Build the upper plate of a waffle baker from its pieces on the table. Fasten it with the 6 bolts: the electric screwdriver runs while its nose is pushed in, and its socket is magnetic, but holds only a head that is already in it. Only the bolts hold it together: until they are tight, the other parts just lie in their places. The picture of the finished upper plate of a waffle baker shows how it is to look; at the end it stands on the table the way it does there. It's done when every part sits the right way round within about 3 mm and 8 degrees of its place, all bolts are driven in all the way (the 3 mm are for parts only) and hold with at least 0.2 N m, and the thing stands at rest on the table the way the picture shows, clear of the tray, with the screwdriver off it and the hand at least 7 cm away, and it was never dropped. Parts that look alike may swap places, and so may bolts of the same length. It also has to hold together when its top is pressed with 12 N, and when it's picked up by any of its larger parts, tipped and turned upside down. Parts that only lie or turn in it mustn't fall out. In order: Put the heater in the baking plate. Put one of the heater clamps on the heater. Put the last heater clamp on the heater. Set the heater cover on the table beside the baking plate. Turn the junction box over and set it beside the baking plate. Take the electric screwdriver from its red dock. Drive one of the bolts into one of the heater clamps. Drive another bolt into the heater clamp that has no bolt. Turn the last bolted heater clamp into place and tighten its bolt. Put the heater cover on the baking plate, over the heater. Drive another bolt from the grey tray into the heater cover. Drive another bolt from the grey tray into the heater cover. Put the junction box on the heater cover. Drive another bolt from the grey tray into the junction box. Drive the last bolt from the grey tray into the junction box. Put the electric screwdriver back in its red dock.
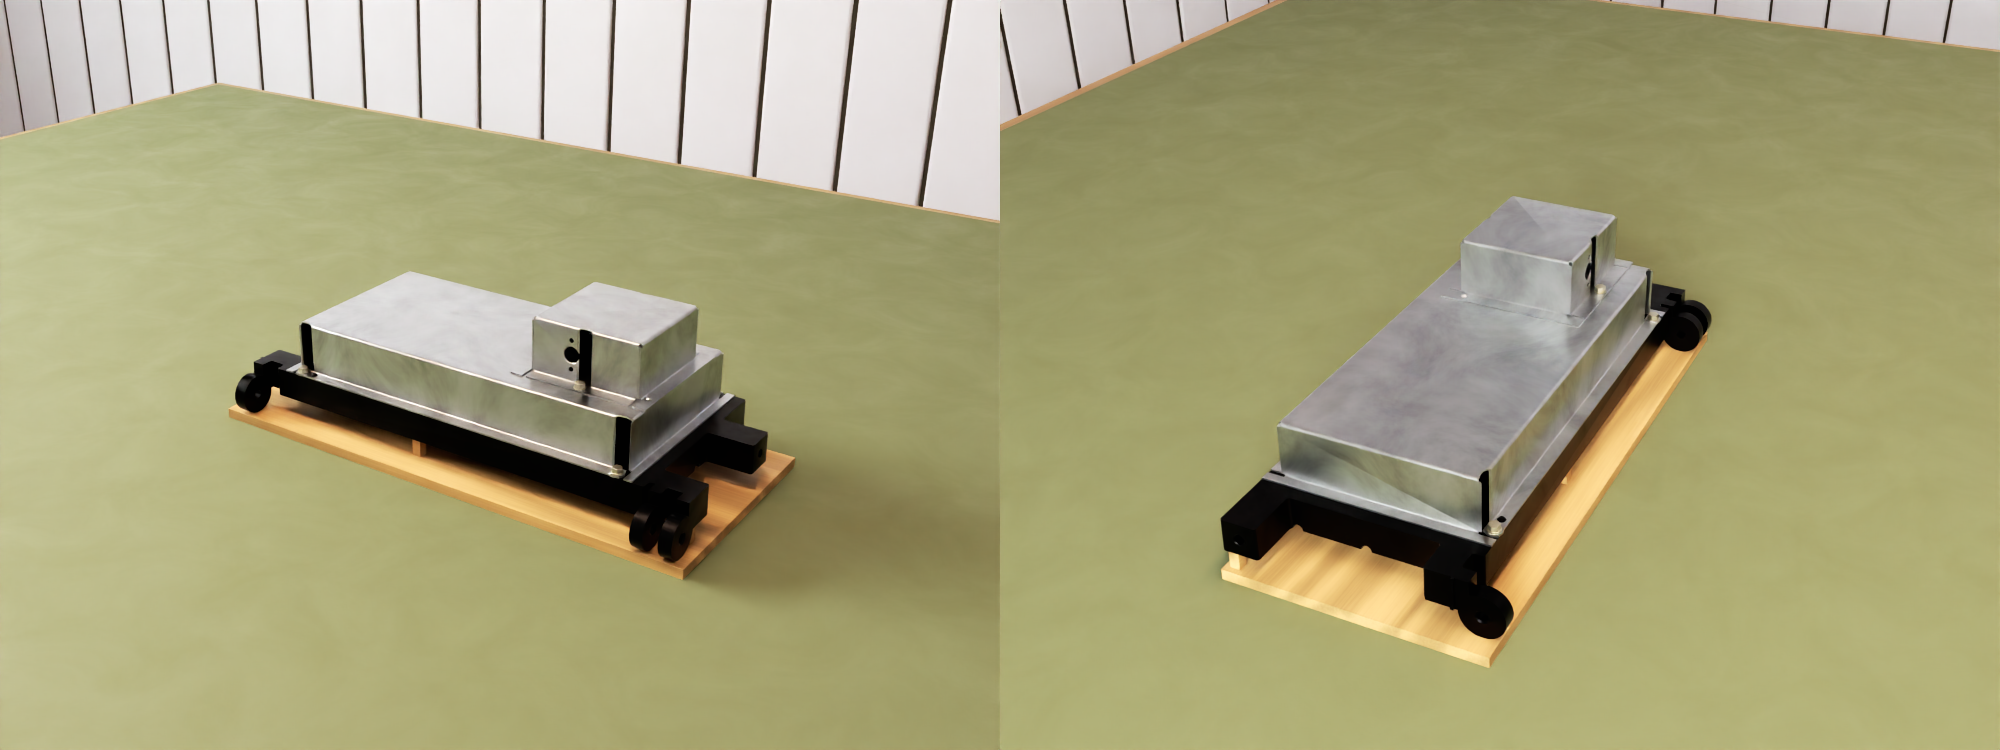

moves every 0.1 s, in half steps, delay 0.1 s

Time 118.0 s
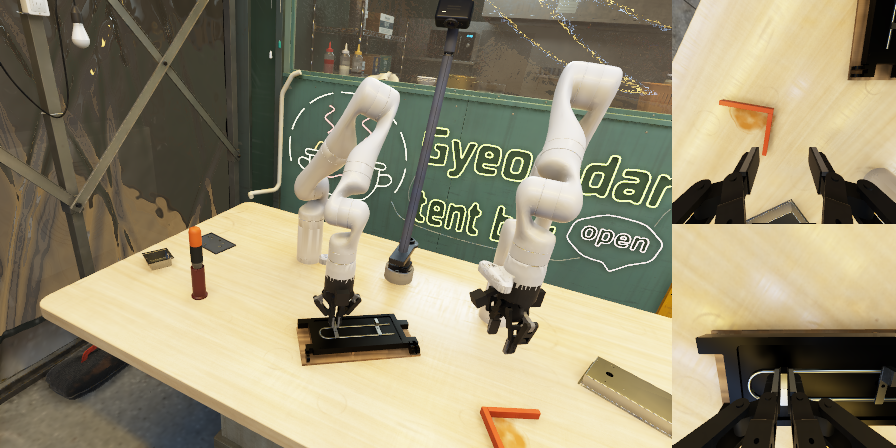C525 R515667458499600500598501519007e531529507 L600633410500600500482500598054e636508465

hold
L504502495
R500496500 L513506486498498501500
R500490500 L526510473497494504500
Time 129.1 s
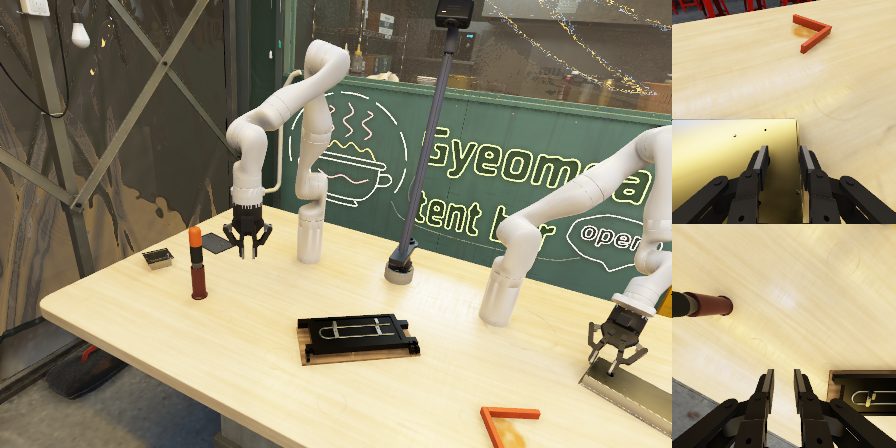C525 R452634482499600499598501519022e497510530 L687668436447571453434501575034e720540501

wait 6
L498500501
hold
hold
hold
L498500501
hold
hold
hold
hold
L498498501
L498492501
L497482499
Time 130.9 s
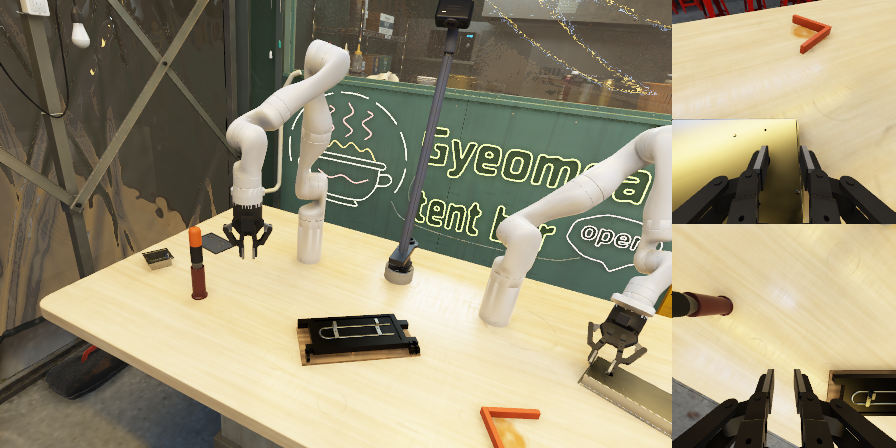C525 R452634482499600499598501519022e497510530 L686668436447570453434501575034e720540502

L494470497499504498500
L482458496499510498500
L464450496498516496500
L449446493498522496500
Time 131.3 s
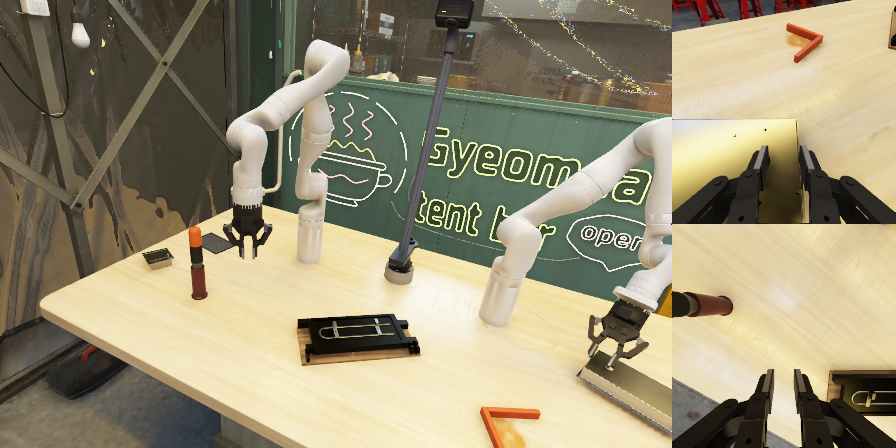C525 R452634482499600499598501519022e497510530 L684662435445571456438500578034e715535499

L432448491499530498500
L422450489499536498500
L417454492499536498500
L415456493498536501500
